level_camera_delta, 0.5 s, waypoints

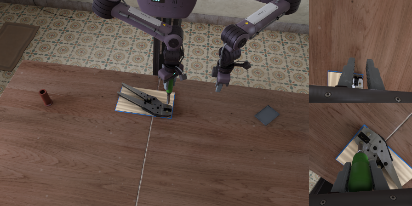R 82 962 789, 0 100 0, -80 0 -60, 31. L 297 913 740, 0 100 0, -12 0 -99, 20. Base. Camera 1170, 1 81 58, 100 -1 0

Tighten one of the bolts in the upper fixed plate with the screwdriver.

R500504500500500499469 L500500500500500500500 B500500500
